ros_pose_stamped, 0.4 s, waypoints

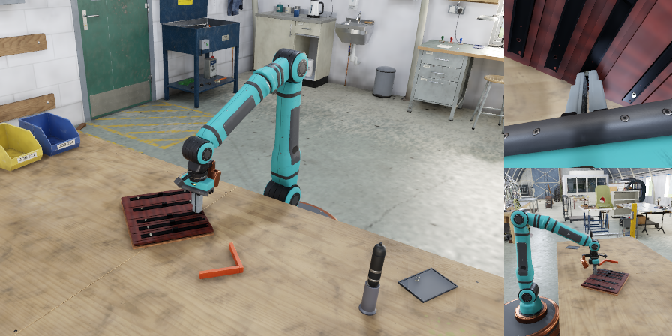R 593 -68 38, 1 -1 -100, 8 -100 1, 5. Base. Camera 1671 808 858, -77 -47 -43, -54 84 5
pose: {position: {x: 0.5928, y: -0.0677, z: 0.0378}, orientation: {x: 0.999, y: 0.042, z: 0.007, w: 0.005}}
gripper: {position: 0.0049}
base: {forward: 0.0000, left: 0.0000, turn_left: 0.000}

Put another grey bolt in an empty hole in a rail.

pose: {position: {x: 0.5926, y: -0.0670, z: 0.0375}, orientation: {x: 0.999, y: 0.042, z: 0.010, w: 0.005}}
gripper: {position: 0.0190}
